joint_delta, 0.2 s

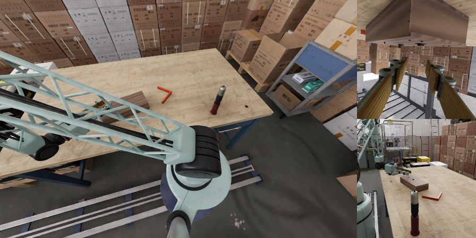R joints -26 54 117 -68 84 -5, 660 -44 113, 8 -98 -16, 100 8 5, 46. Torso joints 10. Base. Camera 17 148 668, 29 -49 -82, -86 -51 0

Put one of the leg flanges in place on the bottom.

R539434461605417405500 B500500500
